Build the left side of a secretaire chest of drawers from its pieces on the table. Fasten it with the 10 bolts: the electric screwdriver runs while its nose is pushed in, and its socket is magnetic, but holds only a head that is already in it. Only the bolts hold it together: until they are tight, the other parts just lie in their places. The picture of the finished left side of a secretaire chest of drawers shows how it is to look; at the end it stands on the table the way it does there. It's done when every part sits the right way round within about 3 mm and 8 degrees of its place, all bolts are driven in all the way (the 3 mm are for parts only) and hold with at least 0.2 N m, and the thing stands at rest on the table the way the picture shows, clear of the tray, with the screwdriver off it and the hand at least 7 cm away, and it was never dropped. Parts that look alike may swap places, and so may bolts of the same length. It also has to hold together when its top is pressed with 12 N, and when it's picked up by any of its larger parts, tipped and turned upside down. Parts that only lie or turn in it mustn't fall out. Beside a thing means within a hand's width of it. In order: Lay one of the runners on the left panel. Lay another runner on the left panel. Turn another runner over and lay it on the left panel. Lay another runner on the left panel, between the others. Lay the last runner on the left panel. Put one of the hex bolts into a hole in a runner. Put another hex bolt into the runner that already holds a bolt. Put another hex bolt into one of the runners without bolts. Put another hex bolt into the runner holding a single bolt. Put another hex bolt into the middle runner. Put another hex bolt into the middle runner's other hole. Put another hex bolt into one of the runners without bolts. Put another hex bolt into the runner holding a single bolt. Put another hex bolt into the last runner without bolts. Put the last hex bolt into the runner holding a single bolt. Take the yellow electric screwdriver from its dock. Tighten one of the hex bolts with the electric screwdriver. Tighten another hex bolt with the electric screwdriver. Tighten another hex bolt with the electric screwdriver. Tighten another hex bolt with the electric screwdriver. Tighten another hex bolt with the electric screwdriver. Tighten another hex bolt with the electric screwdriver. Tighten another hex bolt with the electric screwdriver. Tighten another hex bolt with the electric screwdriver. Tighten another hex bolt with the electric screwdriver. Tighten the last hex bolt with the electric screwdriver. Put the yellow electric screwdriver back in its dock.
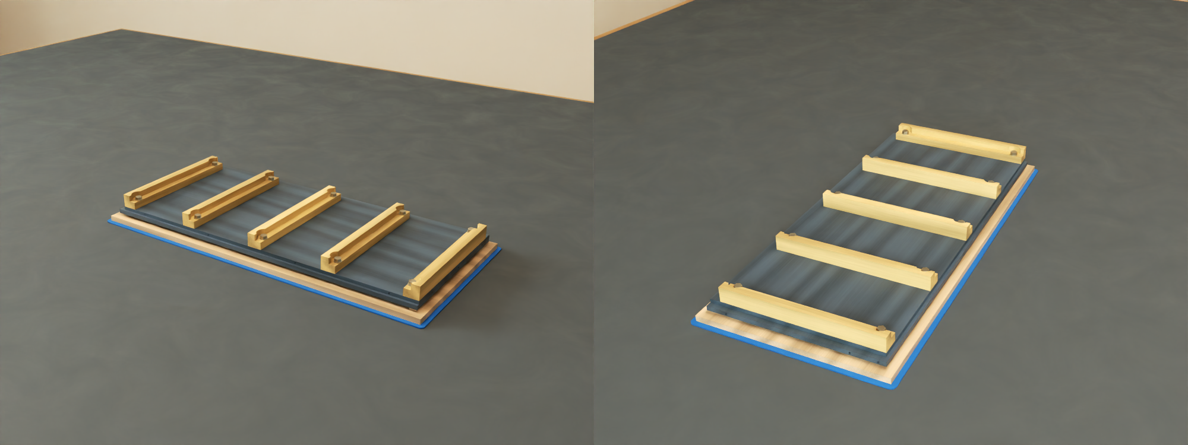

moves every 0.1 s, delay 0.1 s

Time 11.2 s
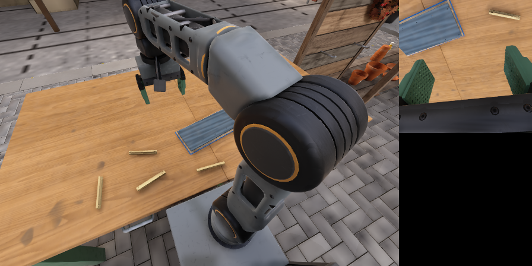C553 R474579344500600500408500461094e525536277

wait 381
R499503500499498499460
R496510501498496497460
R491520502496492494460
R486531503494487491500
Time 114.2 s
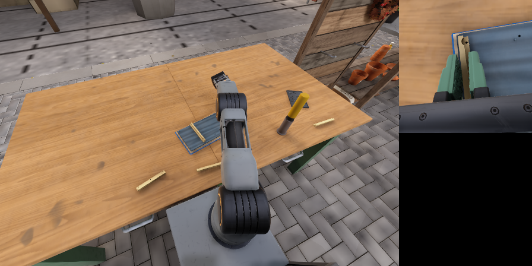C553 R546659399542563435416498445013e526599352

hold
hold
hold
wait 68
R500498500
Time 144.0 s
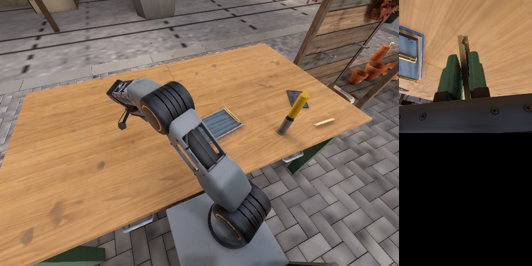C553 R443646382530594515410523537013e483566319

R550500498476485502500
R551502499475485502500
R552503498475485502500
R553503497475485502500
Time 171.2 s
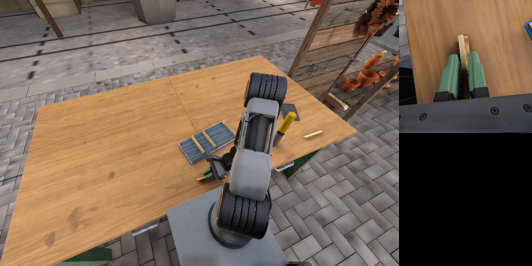C553 R507690328427564477471500596012e544573340

R500500500500500500497
R500500500500500500497
R500500500500500500497
R500500500500500500497
R500500500500500500497
R500500500500500500497
R500500500500500500497
R500500500500500500497
R500500500500500500497
R500500500500500500497
R500500500500500500497
R500500500500500500497
R500500500500500500497
R500500500500500500497
R500500500500500500505
R500496500
R501491501500500499500
R503484508501501495500
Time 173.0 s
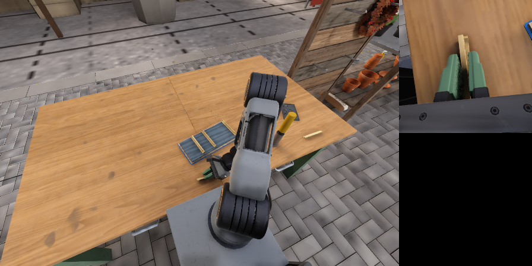C553 R507689328427564477470500596012e544572339

R507479518502501489500
R513479530503502482500
R519482539504502476500
R524486542505503474500
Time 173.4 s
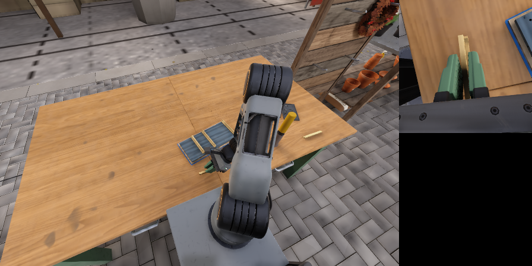C553 R510681335437575480472502596012e539560331

R527488542505503474500
R529490539505503475500
R529492537505502476500
R531494534505502477500
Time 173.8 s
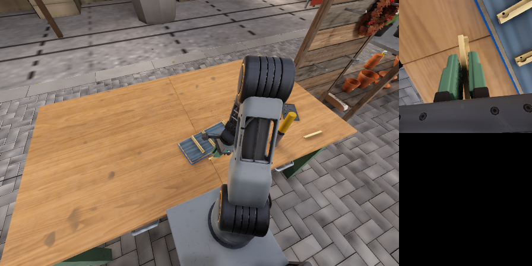C553 R521676352469594488477505597012e533552323

R532496533504503477500
R535498531504503478500
R537499529504502478500
R540500527504502477500
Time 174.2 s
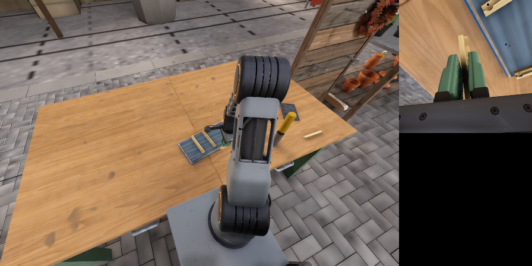C553 R535674367500600495483505598012e531553323

R544500528505502476500
R547502527505503476500
R551504526504503475500
R551508523504502476500
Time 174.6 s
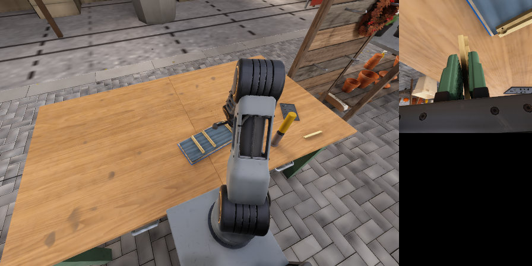C553 R553674379532595502487503599012e532557329

R549512520504502477500
R538515514503502482500
R524516507502501488500
R512516502501500494500
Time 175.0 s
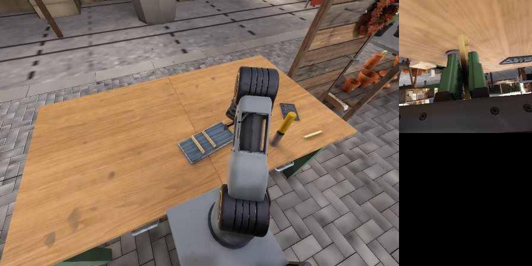C553 R572678388560580505491500600012e535568338

R504515499
R501510498
R500506499
hold
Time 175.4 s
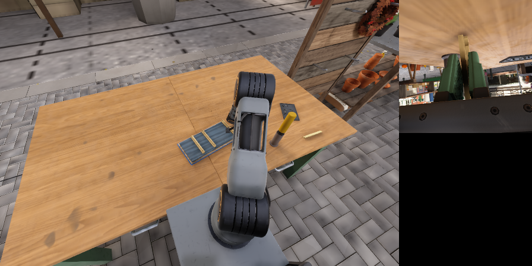C553 R575683388564577506491499600012e536573341

R499501500500500500524
hold
hold
hold
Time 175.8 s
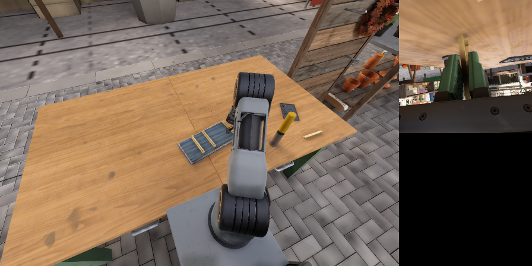C553 R575684388564577506492499600012e536573341

R500501499
hold
hold
hold
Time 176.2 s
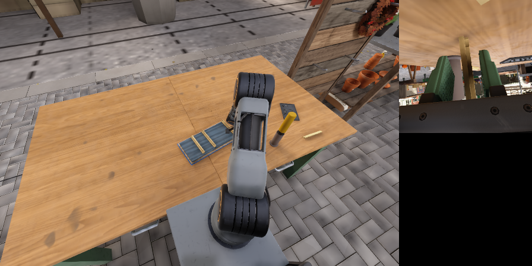C553 R574684388564577506492499600036e536573341

hold
hold
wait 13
R500500500500501500500
R501499501500504500500
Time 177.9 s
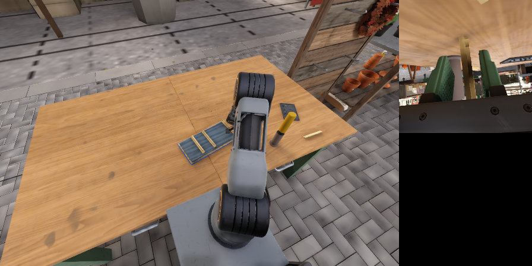C553 R575684388564577506492499600036e536573341

R501497501500507501500
R501496502500513503500
R501496502500519504500
R501497503500523504500
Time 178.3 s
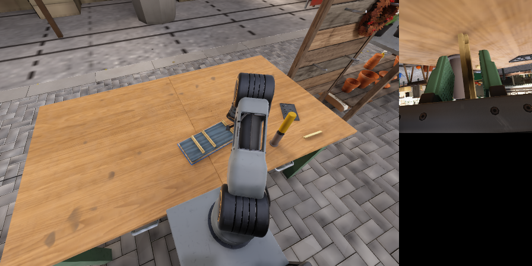C553 R575683389562579497506499600036e537574342

R501497502500525504500
R501497502501525503500
R501498503501526503500
R501499503501525502500
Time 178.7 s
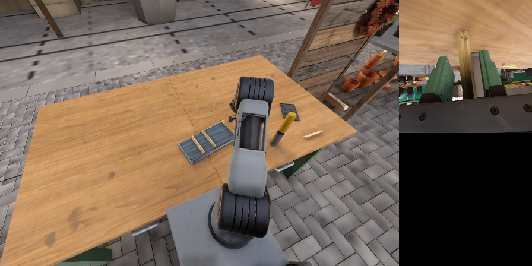C553 R575682390553582476542500591036e539578344

R501499502501525501500
R502500502500526500500
R502501502499525499500
R502502501499525499500
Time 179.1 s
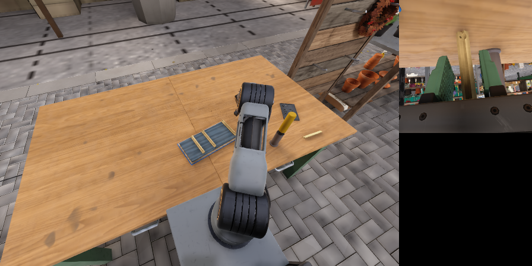C553 R576681391539582459572500569036e542585347

R502501501498525499500
R503502501497525499500
R503503500496525498500
R503504500496524498500
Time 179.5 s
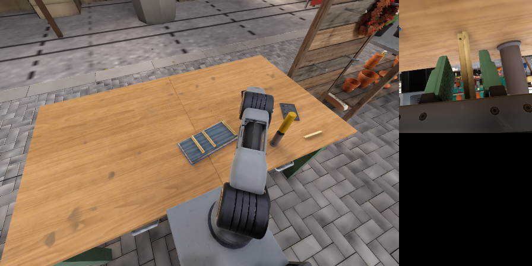C553 R577682391522580445593500538036e546596349

R502504500496521499500
R501503500497516499500
R501502500498510499500
R500501500499505500500
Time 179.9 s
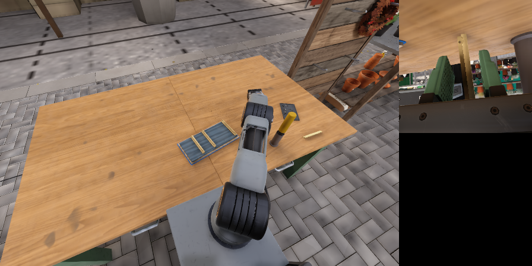C553 R577683391507577436599499511036e550608350

R500501499500502500495
R500500499
hold
hold
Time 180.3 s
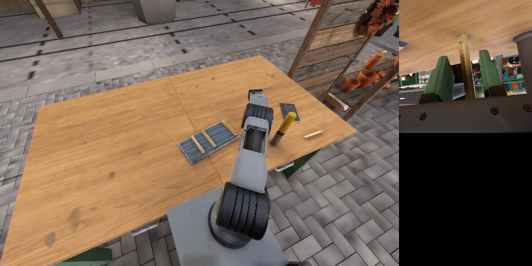C553 R577683391505577436600499508036e551610350

hold
R500500500500500500495
hold
R500500500500500500495
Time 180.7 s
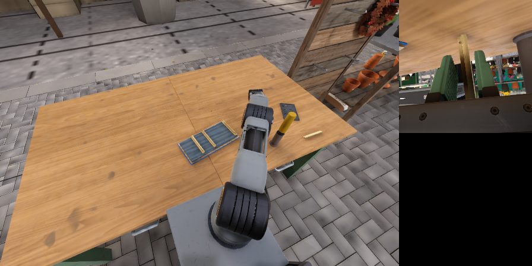C553 R577684391505577436600499508026e551610350

hold
R500500500500500500495
hold
R500500500500500500495
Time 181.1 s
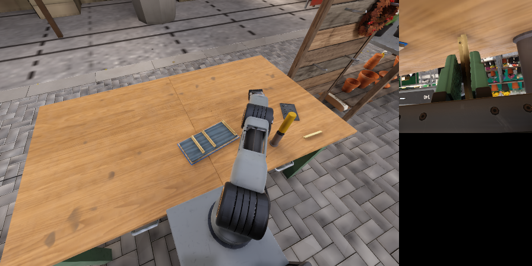C553 R577684391505577436600499508016e551610350

hold
R500500500500500500496
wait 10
R500498500
R500493500
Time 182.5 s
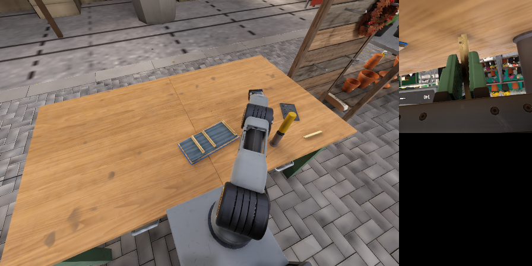C553 R577684391505577436600499508013e551610350

R498487501502499501500
R494482502505498502500
R488481503510497504500
R480485503516496506500
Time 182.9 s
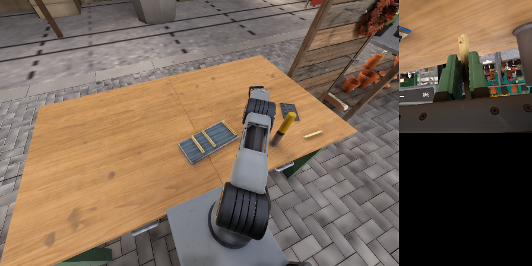C553 R576678392505580440600501510013e550603349

R474489503521495507500
R470491504525494509500
R468492504527494510500
R467495504527494510500
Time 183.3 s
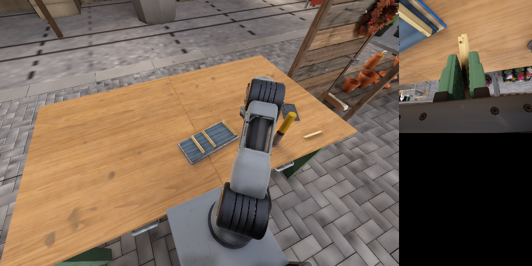C553 R564673393499595469598508519013e547580343

R467497505527493510500
R467499505526493510500
R470500505524494509500
R473500504522495508500
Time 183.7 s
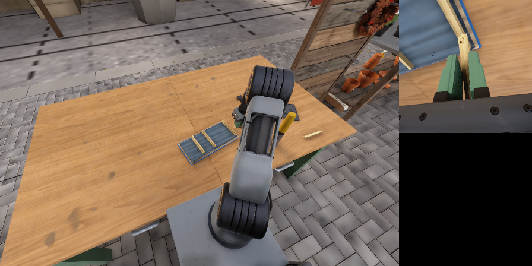C553 R550672395486599506594511532013e542565334

R477500504519495507500
R481502503516496506500
R484503503513497505500
R487503502512497504500
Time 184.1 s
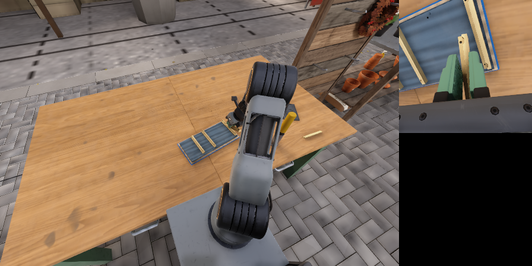C553 R541673396476592530591510541013e541560330

R487502502511497504500
R486502502511497504500
R485501502511497504500
R485502502512497504500
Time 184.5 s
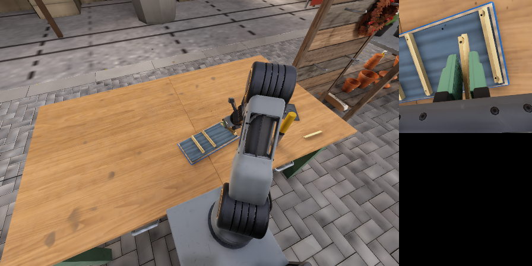C553 R535674397469585543588508546013e540560330

R484503502513496505500
R482505502514496505500
R483508502515497505500
R485511502513497504500
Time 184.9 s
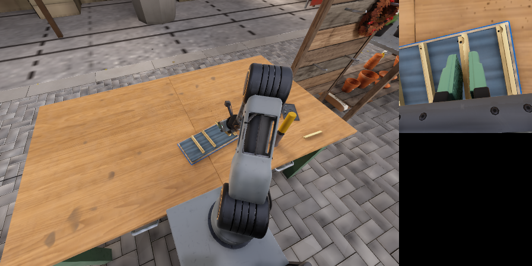C553 R528675398461573557585505552013e540562332

R490514501509498503500
R494515500505499502500
R498514500
R499510500501500500500
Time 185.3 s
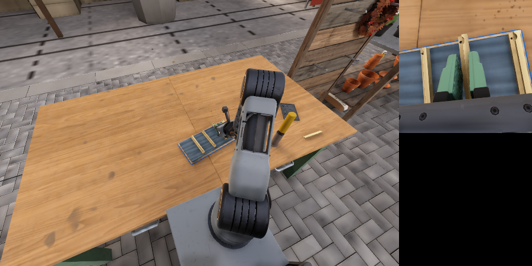C553 R524681398457564564584502554013e540569338

R500506500
hold
hold
R500500500
hold
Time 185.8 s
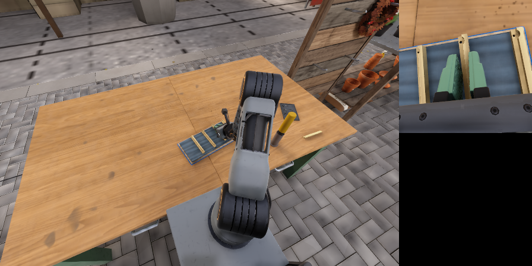C553 R524684398457564564584502554013e540571339

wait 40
R500501500
R501503500
R501504500500500499500
R501504500
R500503500
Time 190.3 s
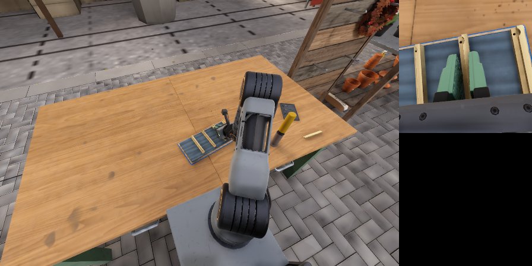C553 R524685398458564564584501554013e540572340

R500504500
R500504500
hold
hold
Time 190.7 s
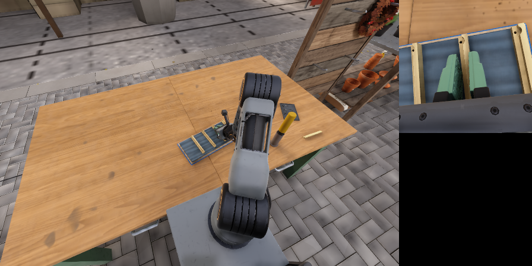C553 R524686398458564564584501554013e540573341

hold
hold
hold
hold
hold
hold
R500500500500500500505
R500500500500500500516
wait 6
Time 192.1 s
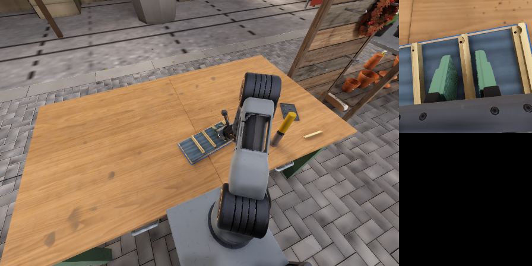C553 R524686398458564564584501554029e540573341

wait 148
R500497500
R500492500
R499483499
R499475499
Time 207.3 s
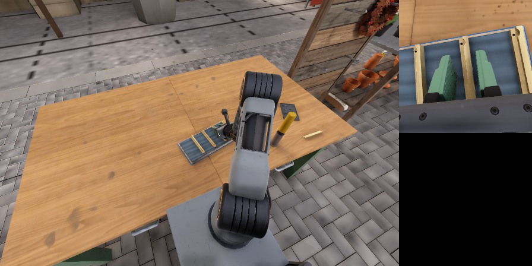C553 R524684398458564564584501554029e540572340

R499469500
R500468500
R500472500
R500479500
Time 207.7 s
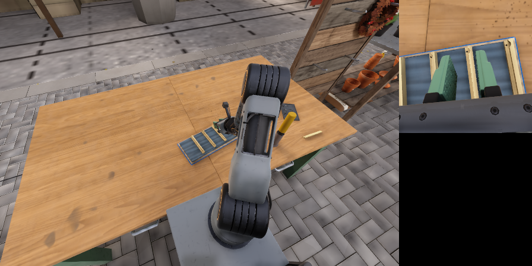C553 R524671398458564564584501554029e539563333

R500488500
hold
hold
hold
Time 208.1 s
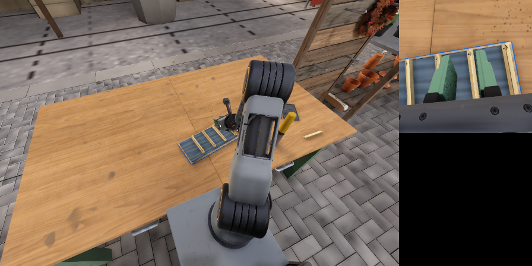C553 R524667398458564564584501554029e538558329

R500500500
hold
R501500500 B497500495
R507500500500501500500 B490500485
R516500500500503500500 B481501471
R524499500500505500500 B472501458
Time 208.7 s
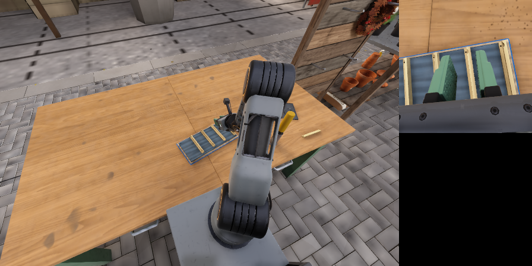C553 R526667398458564564584501554029e539559329

R528499500500505500500 B465502447
R526499499500505500500 B458502438
R524500499500505500500 B454503431
R519500499500504500500 B450503427
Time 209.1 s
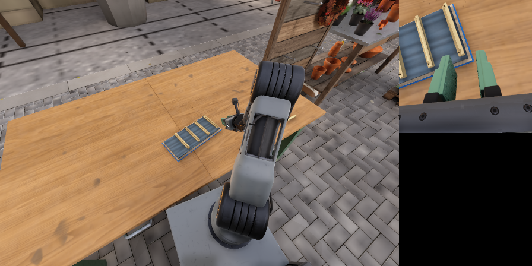C553 R536667398463564567588501548029e543559328

R516500499500503500500 B448504422
R511500499500502500500 B447504423
R506500500 B448504425
R499500500 B450503429
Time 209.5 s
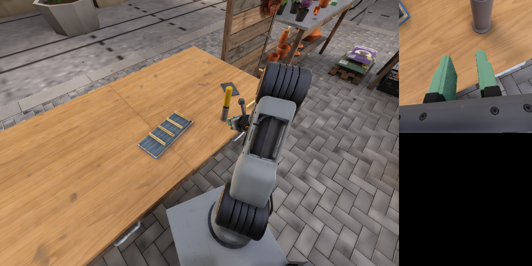C553 R543667398466564569590501544029e546559327

R494499500 B456503436
R487500501500498500500 B462502443
R484500501500497500500 B468502453
R480500501500496500500 B475501465
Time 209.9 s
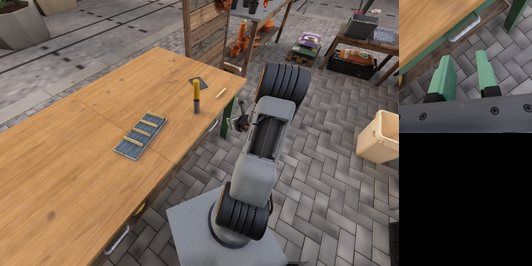C553 R541667398465564568590501544029e545559328

R475501501500495499500 B484501477
R472501500500494499500 B493501490
R474500500500495500500 B502501493
R484500500 B510500488
